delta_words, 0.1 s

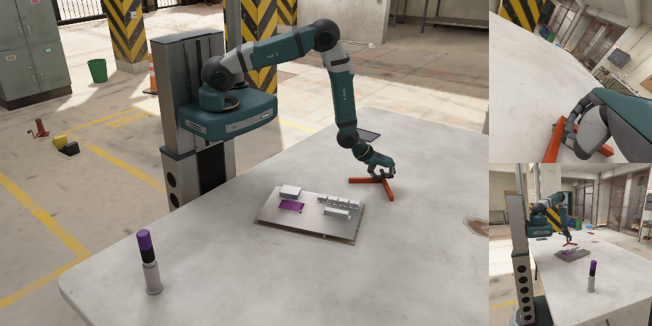R 473 797 1300, 15 98 11, 98 -14 -16, 0, tips 18 39 106, 19 52 108, 7 44 69. Base. Camera 815, -2 48 88, 100 4 0

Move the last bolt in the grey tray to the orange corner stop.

R left 1 near 1t500502499i501498498m500500500 B500500500
